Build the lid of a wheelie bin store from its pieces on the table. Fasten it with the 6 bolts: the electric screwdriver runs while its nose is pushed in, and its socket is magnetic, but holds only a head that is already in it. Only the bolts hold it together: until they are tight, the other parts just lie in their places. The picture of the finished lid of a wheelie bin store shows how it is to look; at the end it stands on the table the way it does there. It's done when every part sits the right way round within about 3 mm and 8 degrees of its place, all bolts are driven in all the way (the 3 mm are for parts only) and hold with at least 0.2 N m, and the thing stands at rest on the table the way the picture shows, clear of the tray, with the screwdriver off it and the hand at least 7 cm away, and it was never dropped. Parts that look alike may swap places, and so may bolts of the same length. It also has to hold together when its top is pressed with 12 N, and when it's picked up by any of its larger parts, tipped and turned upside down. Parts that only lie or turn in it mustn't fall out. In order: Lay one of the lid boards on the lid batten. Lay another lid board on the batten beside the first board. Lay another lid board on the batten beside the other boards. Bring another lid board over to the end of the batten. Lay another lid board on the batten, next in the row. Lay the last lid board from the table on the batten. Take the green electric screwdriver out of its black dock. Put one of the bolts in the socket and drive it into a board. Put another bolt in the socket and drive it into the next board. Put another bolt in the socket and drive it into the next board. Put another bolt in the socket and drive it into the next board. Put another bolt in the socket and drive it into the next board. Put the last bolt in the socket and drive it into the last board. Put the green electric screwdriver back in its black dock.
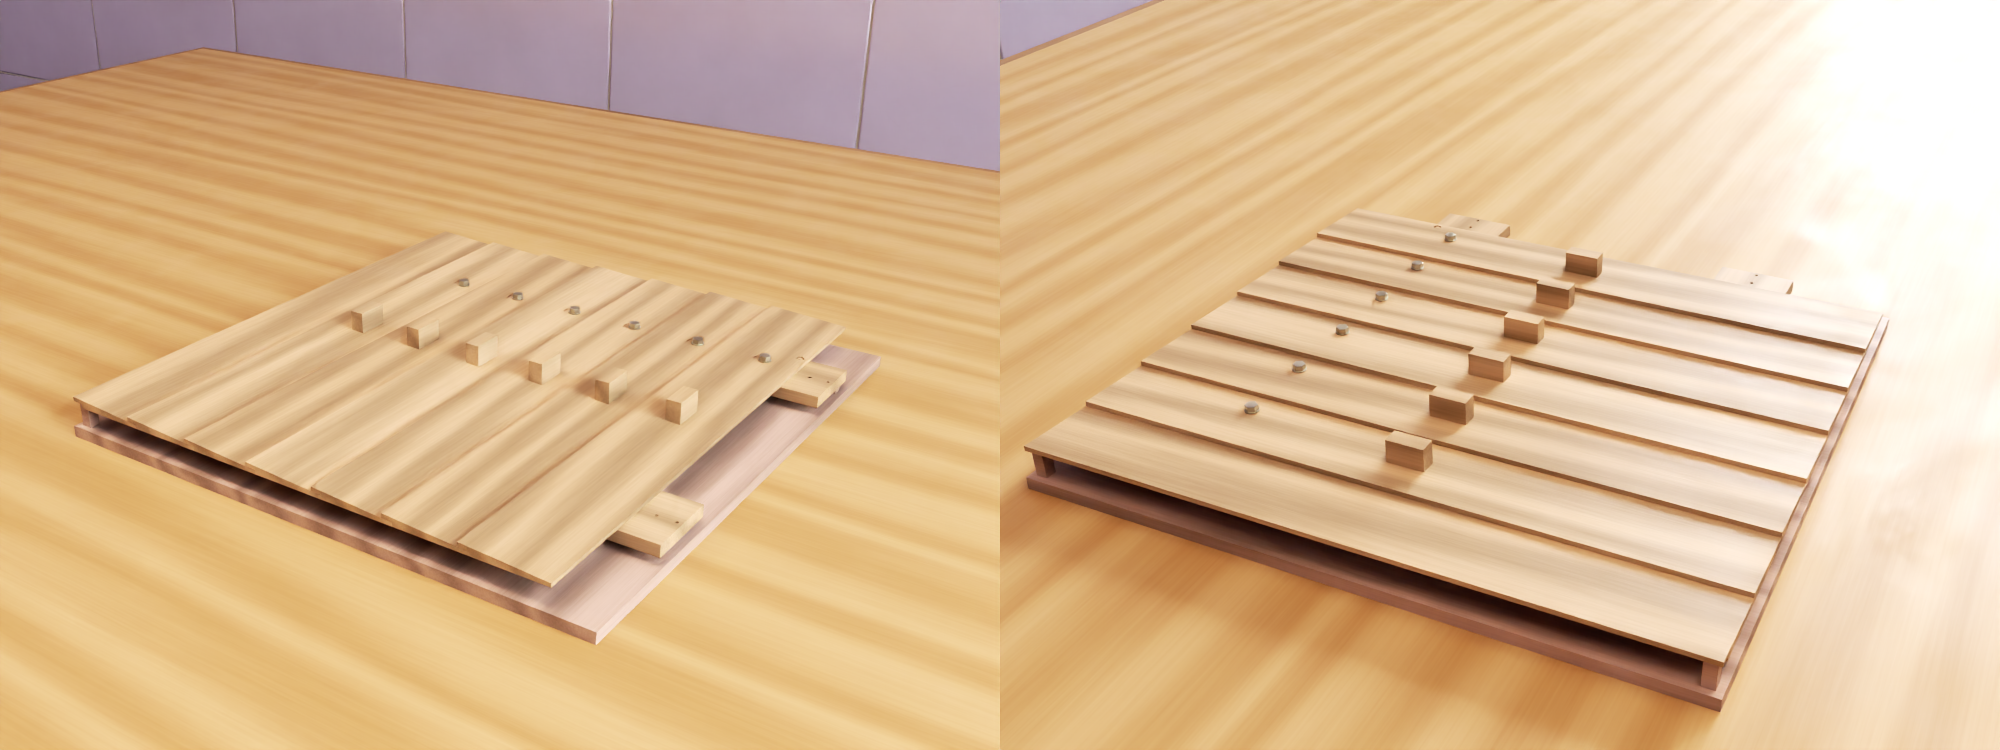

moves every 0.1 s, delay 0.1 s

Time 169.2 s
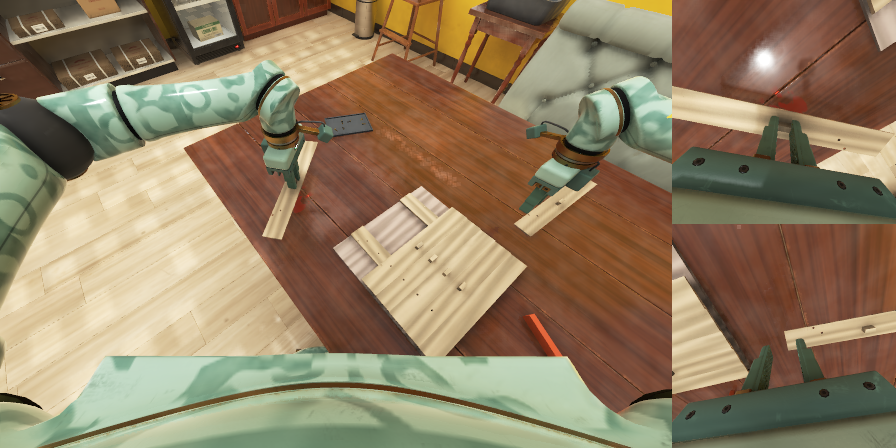C560 R612610327509599492580498560034e631543262 L474610338497600502480501402017e412545300 E500560

R547500515505501503500
R548501515505501502500
R545502514505501502500
R540501513504501502500
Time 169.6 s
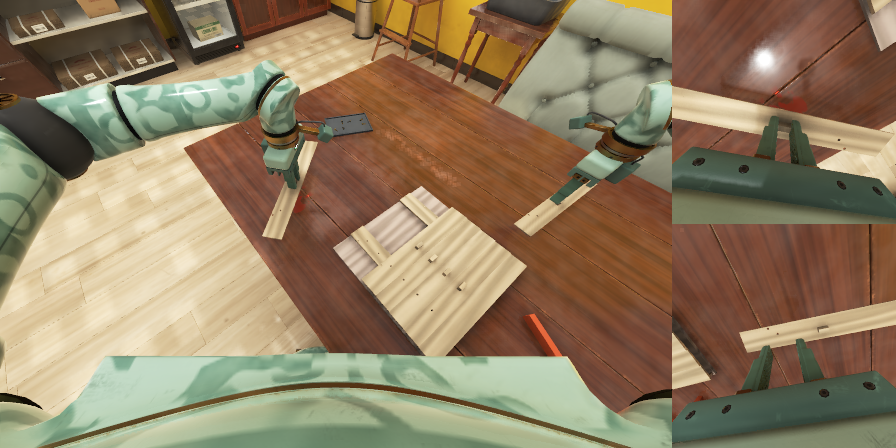C560 R633609334504600499581498558034e631543262 L474610338497600502480501402017e412545300 E500560

R531500511503501502500
R520500509
R509500505502500500500
R503500502
